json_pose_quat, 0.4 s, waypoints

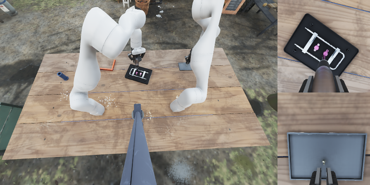R 491 -526 49, 0 0 -100, 2 100 0, 8. L 422 -11 187, 0 0 -100, -23 97 0, 34. Camera -104 -3 800, 36 -2 -93, -5 -100 0
{"right": {"position": [0.491, -0.526, 0.049], "rotation": [0.000, -0.011, -1.000, 0.001], "gripper": 0.008}, "left": {"position": [0.422, -0.011, 0.187], "rotation": [0.002, 0.116, -0.993, 0.002], "gripper": 0.034}}

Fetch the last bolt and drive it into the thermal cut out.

{"right": {"gripper": 0.009}, "left": {"position": [0.421, -0.011, 0.180], "rotation": [0.003, 0.122, -0.993, 0.000], "gripper": 0.000}}
